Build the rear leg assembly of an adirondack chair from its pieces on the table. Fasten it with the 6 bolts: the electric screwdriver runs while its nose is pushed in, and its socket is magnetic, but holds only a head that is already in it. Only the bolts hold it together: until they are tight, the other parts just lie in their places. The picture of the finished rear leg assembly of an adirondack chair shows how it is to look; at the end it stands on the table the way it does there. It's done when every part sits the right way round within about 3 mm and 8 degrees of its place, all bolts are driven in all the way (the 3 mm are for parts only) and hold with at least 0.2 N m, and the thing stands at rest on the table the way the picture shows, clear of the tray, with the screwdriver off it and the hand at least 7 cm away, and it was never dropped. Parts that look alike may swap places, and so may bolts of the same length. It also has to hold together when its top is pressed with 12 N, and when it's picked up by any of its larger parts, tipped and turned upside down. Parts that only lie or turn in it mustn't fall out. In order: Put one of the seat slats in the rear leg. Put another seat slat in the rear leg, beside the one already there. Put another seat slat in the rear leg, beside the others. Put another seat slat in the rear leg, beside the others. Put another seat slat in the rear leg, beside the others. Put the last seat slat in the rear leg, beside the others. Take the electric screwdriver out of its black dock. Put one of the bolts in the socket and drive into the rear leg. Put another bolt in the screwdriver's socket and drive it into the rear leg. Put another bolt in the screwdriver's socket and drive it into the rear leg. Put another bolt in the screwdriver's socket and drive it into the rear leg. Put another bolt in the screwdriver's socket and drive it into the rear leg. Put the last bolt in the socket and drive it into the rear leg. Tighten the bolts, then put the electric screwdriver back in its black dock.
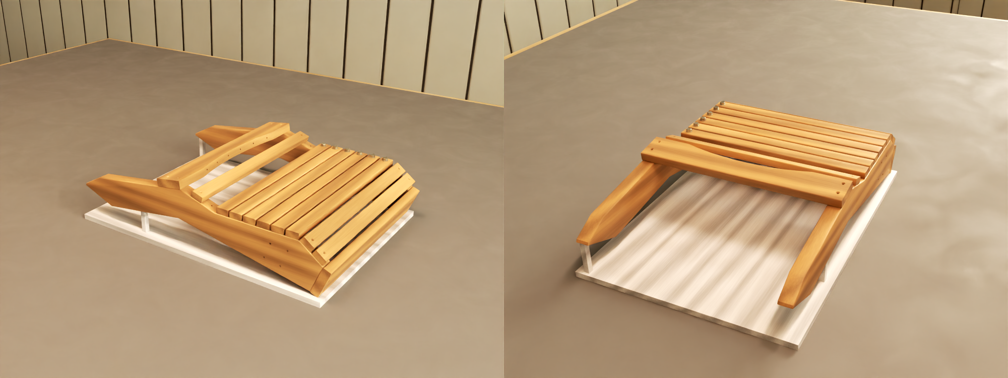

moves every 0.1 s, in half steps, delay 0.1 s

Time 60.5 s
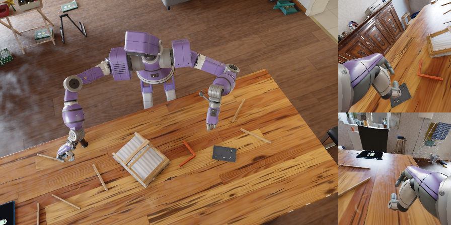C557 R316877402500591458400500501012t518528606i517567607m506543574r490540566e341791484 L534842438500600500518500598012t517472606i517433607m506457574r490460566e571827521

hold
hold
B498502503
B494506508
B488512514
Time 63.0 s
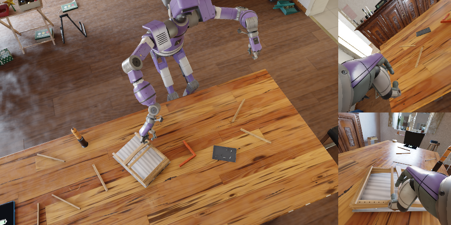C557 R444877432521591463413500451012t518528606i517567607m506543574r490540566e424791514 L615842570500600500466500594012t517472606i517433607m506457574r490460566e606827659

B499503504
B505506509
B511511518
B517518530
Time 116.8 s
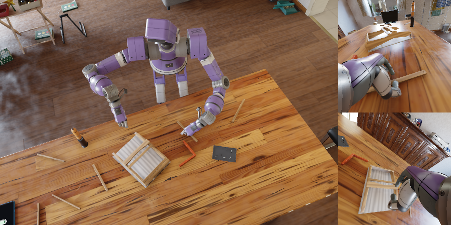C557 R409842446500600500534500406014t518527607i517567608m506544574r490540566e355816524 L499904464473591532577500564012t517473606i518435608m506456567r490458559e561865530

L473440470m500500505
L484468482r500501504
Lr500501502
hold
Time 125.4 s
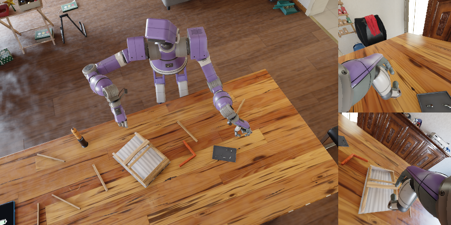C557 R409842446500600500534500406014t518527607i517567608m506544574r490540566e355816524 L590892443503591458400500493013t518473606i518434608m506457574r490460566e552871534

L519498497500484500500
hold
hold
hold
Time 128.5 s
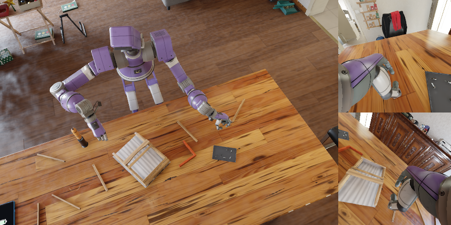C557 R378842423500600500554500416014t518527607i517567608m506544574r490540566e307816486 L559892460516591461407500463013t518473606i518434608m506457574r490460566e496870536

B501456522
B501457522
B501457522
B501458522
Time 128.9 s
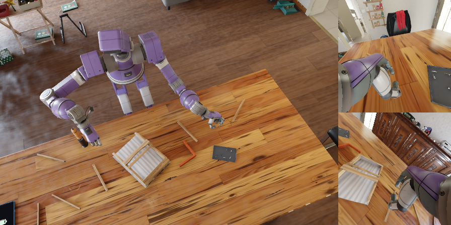C557 R370842415500600500559500419014t518527607i517567608m506544574r490540566e295816473 L548892463518591462410500457013t518473606i518434608m506457574r490460566e481870535

B501458522
B501459521
B501460520
B501460520
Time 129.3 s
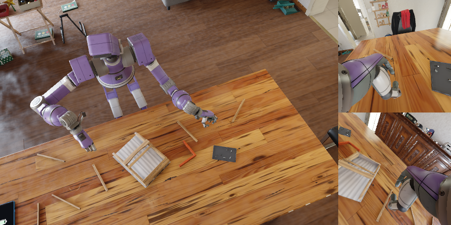C557 R364842408500600500563500423014t518527607i517567608m506544574r490540566e287816464 L539892466520591463412500452013t518473606i518434608m506457574r490460566e470870534

B501462520
B500462520
B500464519
B500465518
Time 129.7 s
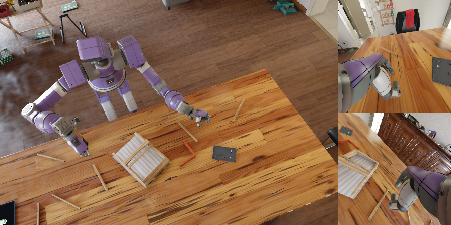C557 R358842400500600500568500426014t518527607i517567608m506544574r490540566e278816451 L529892468522591464415500447013t518473606i518434608m506457574r490460566e456870532

B501467516
B501469516
B501471515
B500473514
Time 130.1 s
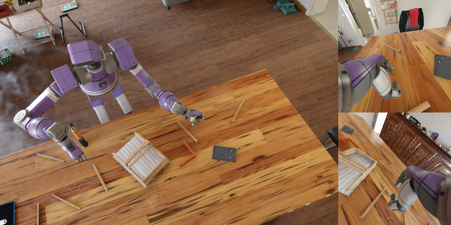C557 R352842392500600500572500430014t518527607i517567608m506544574r490540566e269816438 L520892469524591465418500443013t518473606i518434608m506457574r490460566e442870529

B500474513
B500476512
B500479511
B500481510
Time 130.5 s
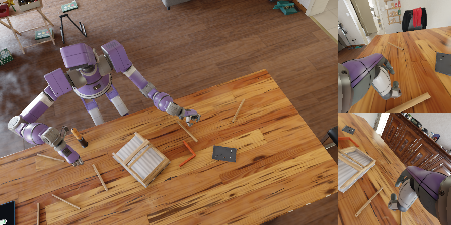C557 R349842388500600500574500433014t518527607i517567608m506544574r490540566e265816431 L514892470526591466420500440013t518473606i518434608m506457574r490460566e435870528

B501484508
B501486507
B500488506
B500490505
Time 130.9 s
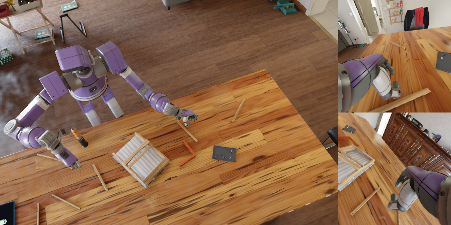C557 R346842384500600500576500434014t518527607i517567608m506544574r490540566e261816425 L510892470526591467421500438013t518473606i518434608m506457574r490460566e430870526

B500493504
B500496502
hold
hold
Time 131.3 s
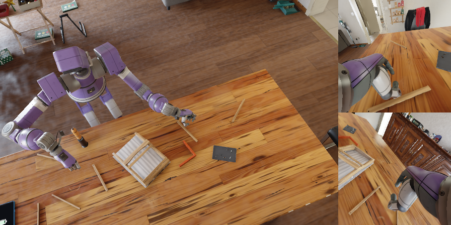C557 R345842382500600500576500435014t518527607i517567608m506544574r490540566e260816423 L508892470527591467422500437013t518473606i518434608m506457574r490460566e427870525

hold
hold
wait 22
L499502499
L485526489
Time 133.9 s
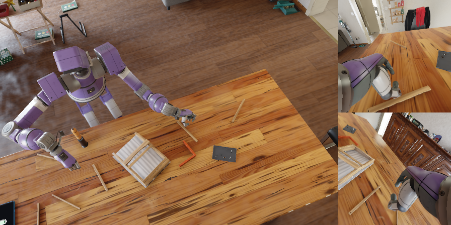C557 R345842382500600500576500435014t518527607i517567608m506544574r490540566e260816423 L508892470527591467422500437013t518473606i518434608m506457574r490460566e427870525

L467556475
L465570472
L474564477
L487548488
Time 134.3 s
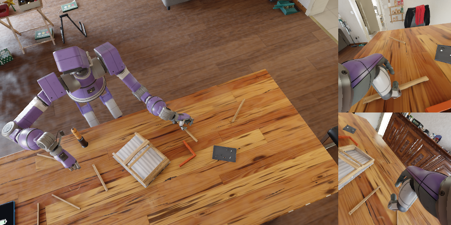C557 R345842382500600500576500435014t518527607i517567608m506544574r490540566e260816423 L503901467526591467422500437013t518473606i518434608m506457574r490460566e422872524

L493532495
L499518501
hold
hold
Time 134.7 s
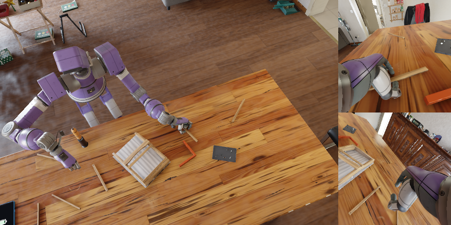C557 R346842382500600500576500435014t518527607i517567608m506544574r490540566e260816423 L501908465527591467422500437013t518473606i518434608m506457574r490460566e420873523

hold
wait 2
L501506499
L501510499
L499512499
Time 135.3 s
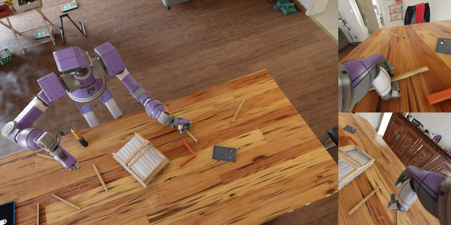C557 R345842382500600500576500435014t518527607i517567608m506544574r490540566e260816423 L501909465527591467422500437013t518473606i518434608m506457574r490460566e420873523

L500500500
Li499499500
Lt499500501
hold
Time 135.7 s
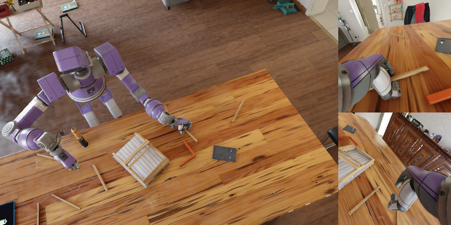C557 R346842382500600500576500435014t518527607i517567608m506544574r490540566e260816423 L501909465527591467422500437013t518473606i517433607m506457574r490460566e420873523

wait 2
Lt500499500i500501500
Lt500495500i501505500
hold
Li501505500
L500500500i500505500
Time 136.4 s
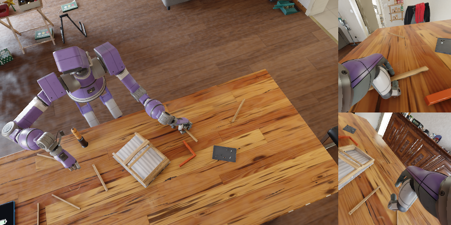C557 R345842382500600500576500435014t518527607i517567608m506544574r490540566e260816423 L501909465527591467422500437008t518470606i518436608m506457574r490460566e420873523

Li500505500
Lt500498500
Lt500497500
Lt500500499
Lt500498498i501504498m500500499r500500499
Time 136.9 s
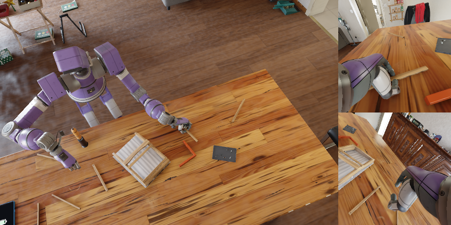C557 R345842382500600500576500435014t518527607i517567608m506544574r490540566e260816423 L501909465527591467422500437003t518467606i518441608m506457574r490460566e420873523

Lt500495497i501507497m500500497r500500497
Lt500493497i501507496
Lt501492497i502508496m500500497r500500497
Lm500500497r500500497
Lm500500497
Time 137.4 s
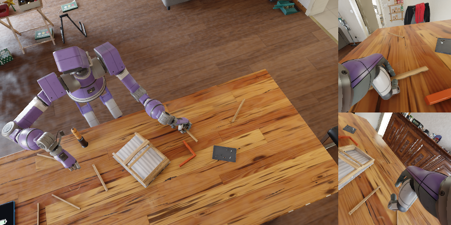C557 R345842382500600500576500435014t518527607i517567608m506544574r490540566e260816423 L501909465527591467422500437002t518467606i519442608m507457570r490460562e420873523

Lm500500497r500500497
Li500508496m500500497r500499497
Lm500500497
Lm500500497r500499498e460508464
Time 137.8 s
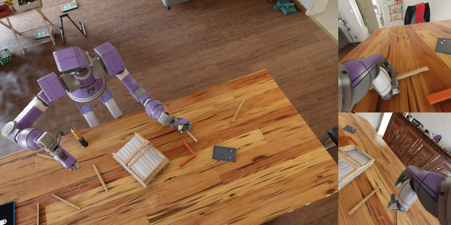C557 R345842382500600500576500435014t518527607i517567608m506544574r490540566e260816423 L501909465527591467422500437002t518467606i519442608m507457567r490459558e420873523

Lt501493497r500499498
Lt500494497i501507496m500499498
Lr500499499
Lr500499499
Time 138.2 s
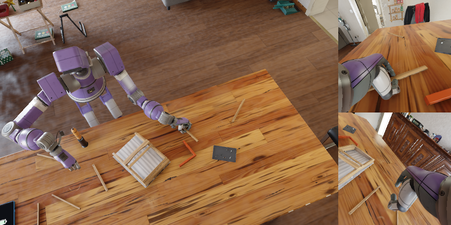C557 R345842382500600500576500435014t518527607i517567608m506544574r490540566e260816423 L501909465527591467422500437003t518467607i518442608m507456564r490458556e415874518

Lt500495497i501506497m500499499
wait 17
L499496501
L499486501e508498506
L499472499500504500500t500495498e519496515
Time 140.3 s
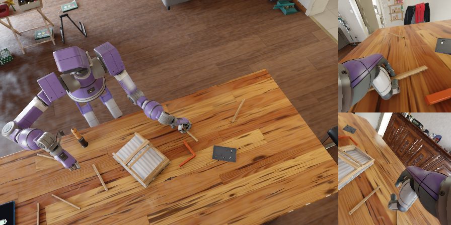C557 R345842382500600500576500435014t518527607i517567608m506544574r490540566e260816423 L501909465527591467422500437003t518467607i518442608m507455563r490457556e415874519

L500464497500510503500
L491462492501520504500
L481464485504528504500
L472470477505534503500e510500520
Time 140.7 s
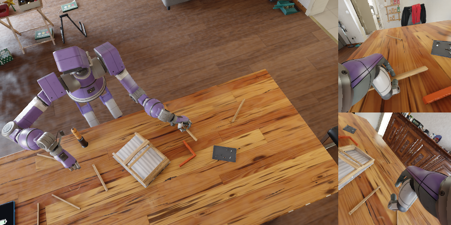C557 R346842382500600500576500435014t518527607i517567608m506544574r490540566e260816423 L500902464523591466418499443003t518467607i518442608m507455563r490457556e418873522

L468474473505538503500
L463476471507540502500
L463478471507538502500
L463476471507538502500t500496498
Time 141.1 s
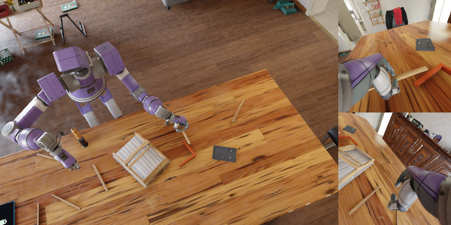C557 R346842382500600500576500435014t518527607i517567608m506544574r490540566e260816423 L492896458511593466405500469003t518467607i518442608m507455563r490457556e420873526

L465476470505538503500
L465476470505538503500
L463476471505540503500
L465478472507538502500
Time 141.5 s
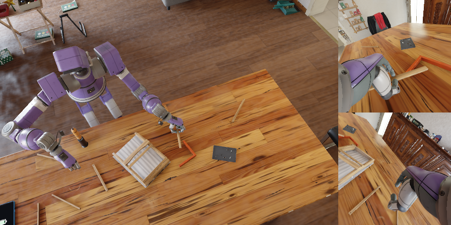C557 R345842382500600500576500435014t518527607i517567608m506544574r490540566e260816423 L484891452501595469400499495003t518467607i518442608m507455563r490457556e422872527

L465476472507538502500
L465476470505538503500
L465476470505538503500
L463476471505538503500
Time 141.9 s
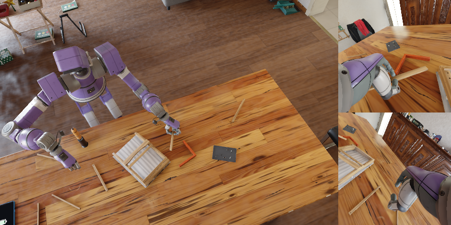C557 R345842382500600500576500435014t518527607i517567608m506544574r490540566e260816423 L477886447492596474403497522003t518467607i518442608m507455563r490457556e426870526

L463476471507538502500
L463478471505538503500
L462478469505538503500
L458480462507532507500
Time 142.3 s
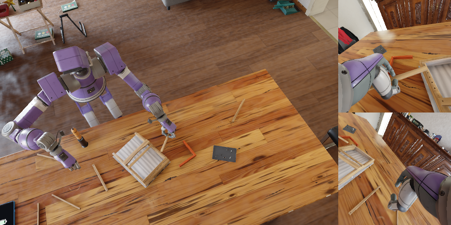C557 R345842382500600500576500435014t518527607i517567608m506544574r490540566e260816423 L470882441485597481411495545003t518467607i518442608m507455563r490457556e428868524

L450486453508526515500
L440496441506518524500
L432504432507508532500
L426506426508504536500e487474426
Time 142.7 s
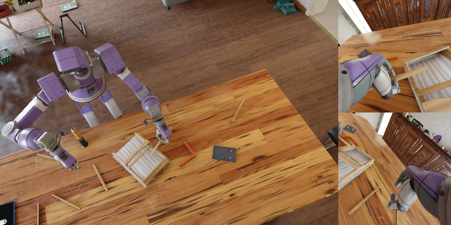C557 R345842382500600500576500435014t518527607i517567608m506544574r490540566e260816423 L459880432472596490422484561003t518467607i518442608m507455563r490457556e430865515

L422506422509502537500e502464434
L425506425509502537500e515458444
L426508429508502536500e516456448
L440510441505502530500e512460460
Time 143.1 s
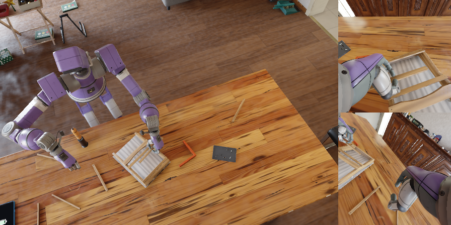C557 R345842382500600500576500435014t518527607i517567608m506544574r490540566e260816423 L443881417449586496431461561003t518467607i518442608m507455563r490457556e429858501

L463512461503500521500e508472476
L480516478e508484491
L493522493
L500518500
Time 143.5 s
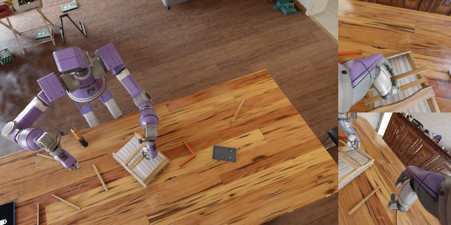C557 R346842382500600500576500435014t518527607i517567608m506544574r490540566e260816423 L433883408435576500439448560003t518467607i518442608m507455563r490457556e431852494

L501510501
hold
hold
hold
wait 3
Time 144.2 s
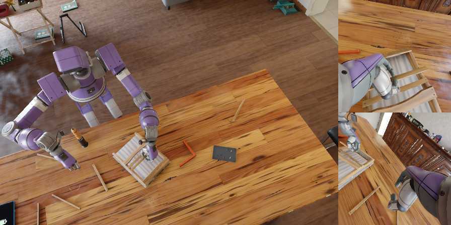C557 R345842382500600500576500435014t518527607i517567608m506544574r490540566e260816423 L433885408436576499438449560003t518467607i518442608m507455563r490457556e431852495

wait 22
Li501506496
hold
hold
L500502500501500501500
L497512500503500500500e503498500
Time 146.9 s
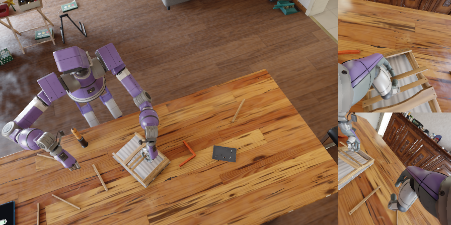C557 R345842382500600500576500435014t518527607i517567608m506544574r490540566e260816423 L433885408435576499438449560003t518467607i518443608m507455563r490457556e431852495

L496524501504500499500
L499528501t500495497
L500526500
L500516500
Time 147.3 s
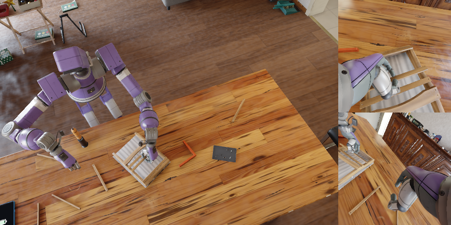C557 R345842382500600500576500435014t518527607i517567608m506544574r490540566e260816423 L433890408436577501438448559003t518467607i518442608m507455563r490457556e431853495

L500506500500498500500
hold
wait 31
L499502499
L499504499500502500500
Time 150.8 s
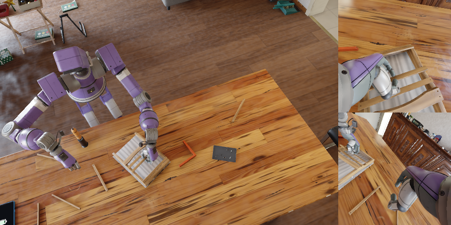C557 R345842382500600500576500435014t518527607i517567608m506544574r490540566e260816423 L433891408436577500438448558003t518467607i518442608m507455563r490457556e431853495

L500506500
L500508500500502500500
L500508500
L500506500
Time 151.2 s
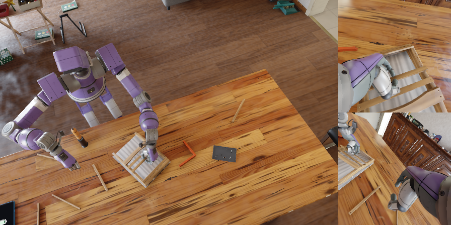C557 R345842382500600500576500435014t518527607i517567608m506544574r490540566e260816423 L432893408436577501439447559003t518467607i518442608m507455563r490457556e430853495

L500506500
hold
L500500500
Lt500494497i502507496
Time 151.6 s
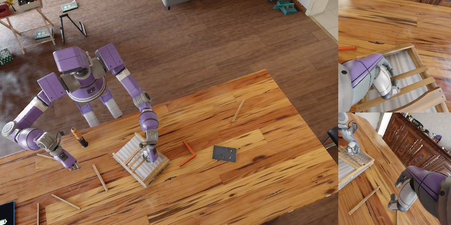C557 R345842382500600500576500435014t518527607i517567608m506544574r490540566e260816423 L432893408436577501439448559003t518467607i518442608m507455563r490457556e430853495

hold
hold
hold
hold
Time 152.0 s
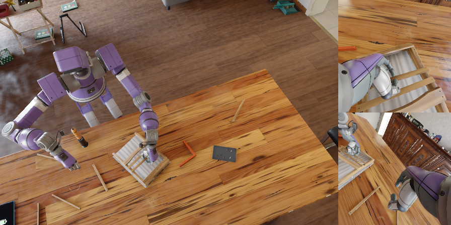C557 R345842382500600500576500435014t518527607i517567608m506544574r490540566e260816423 L433893408436577501439447559003t518467607i520443608m507455563r490457556e430853495

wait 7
Li500507497
hold
hold
Li501506496
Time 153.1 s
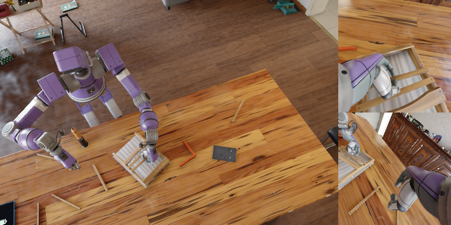C557 R345842382500600500576500435014t518527607i517567608m506544574r490540566e260816423 L433893408436577501439448559003t518467607i519443608m507455563r490457556e430853495

Lt501495497
hold
Lt501495498i501506497
hold
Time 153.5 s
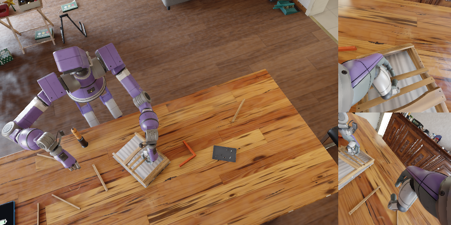C557 R345842382500600500576500435014t518527607i517567608m506544574r490540566e260816423 L433893408436577501439448559003t518467607i519442608m507455563r490457556e430853495

hold
Lt501494497
Lt501495497
hold
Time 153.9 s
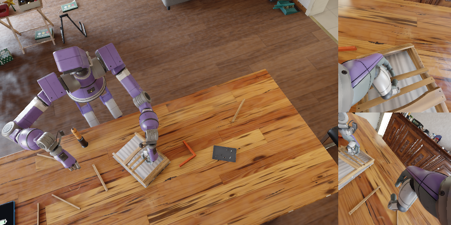C557 R345842382500600500576500435014t518527607i517567608m506544574r490540566e260816423 L433893408436577501439448559003t518467607i519443608m507455563r490457556e430853495

hold
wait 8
Lt501495498
hold
L500500500
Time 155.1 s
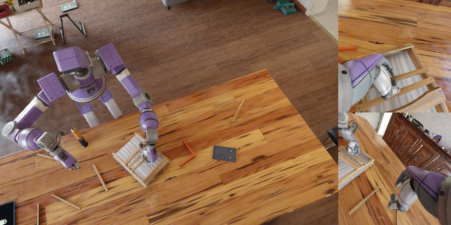C557 R345842382500600500576500435014t518527607i517567608m506544574r490540566e260816423 L433893408436577501439448559003t518467607i519443608m507455563r490457556e430853495

L500496500
L500492500
L500492500
L500496500500498500500t500496498i501505497
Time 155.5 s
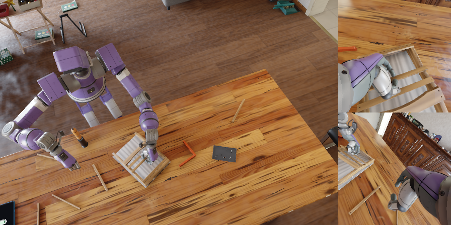C557 R345842382500600500576500435014t518527607i517567608m506544574r490540566e260816423 L433892408436577501439448559003t518467607i519443608m507455563r490457556e431853495

L500498500500496500500
L499500501499496499500
hold
L500500500
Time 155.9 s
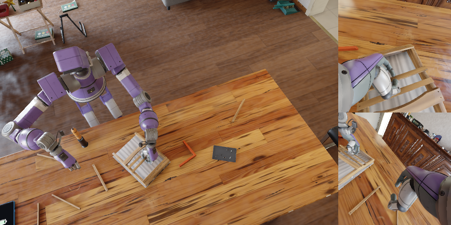C557 R345842382500600500576500435014t518527607i517567608m506544574r490540566e260816423 L432892408436577499437448558003t518467607i519443608m507455563r490457556e430853495

hold
hold
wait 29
L500500500503500500500
L500502500
